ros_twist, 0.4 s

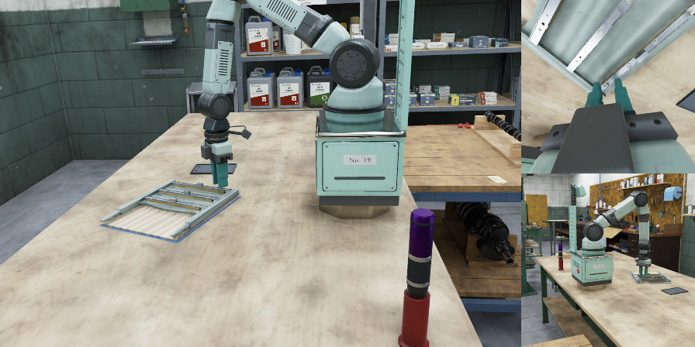R 379 -50 812, 0 0 -100, 59 -80 0, 25. Camera 81 1213 1284, 13 -93 -33, -99 -12 -5

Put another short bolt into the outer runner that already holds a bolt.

twist: {linear: {x: 0.000, y: 0.000, z: 0.002}, angular: {x: 0.00, y: 0.00, z: -0.70}}
gripper: {position: 0.019}
